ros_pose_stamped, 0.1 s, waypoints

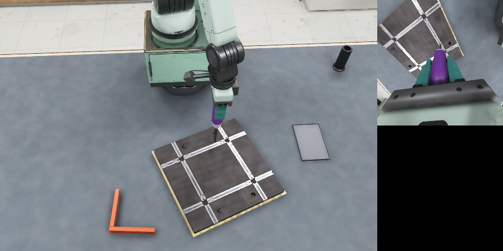R 331 92 211, 0 0 -100, -100 -4 0, 34. Camera 1001 -31 1071, -58 3 -81, 5 100 0
pose: {position: {x: 0.3314, y: 0.0919, z: 0.2108}, orientation: {x: 0.721, y: -0.693, z: 0.001, w: 0.002}}
gripper: {position: 0.0343}

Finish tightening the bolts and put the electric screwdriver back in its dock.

pose: {position: {x: 0.3228, y: 0.1145, z: 0.2008}, orientation: {x: 0.720, y: -0.694, z: 0.000, w: -0.001}}
gripper: {position: 0.0245}
